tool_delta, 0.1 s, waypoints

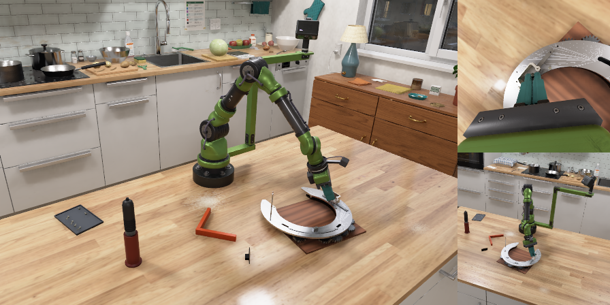R 377 684 1138, 44 90 6, -12 13 -98, 6. Camera 747, 1 42 91, 100 -3 0

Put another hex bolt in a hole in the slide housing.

R498500501500499500494
